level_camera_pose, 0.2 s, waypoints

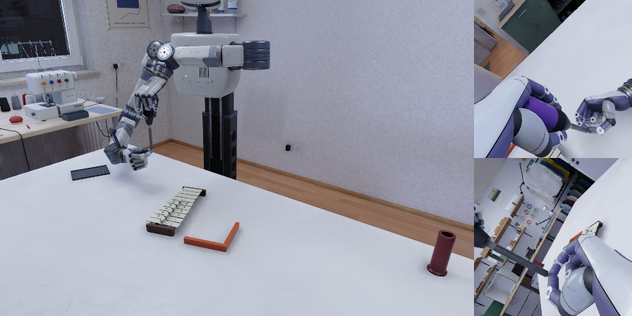R -314 472 1203, 98 -18 -2, -2 0 -100, 0, tips 17 40 106, 19 52 108, 7 45 63, -10 43 56, -22 42 51. L -321 326 1202, 1 100 0, 66 -1 75, 27, tips 15 -23 124, 24 -65 125, 6 -65 125, -10 -44 56, -22 -42 51. Base. Camera 617, 0 38 93, 100 -1 0
R422618551598482498498500400000t500500500i500500500m500500500r500500500l500500500 L420582551501600500566499575027t500500500i500500500m500500500r500500500l500500500 B500500500

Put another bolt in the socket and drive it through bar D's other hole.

Rt503519486i504483486m500500501 L420582551501600500554499584012t503465487i497516494m499514495l500500501
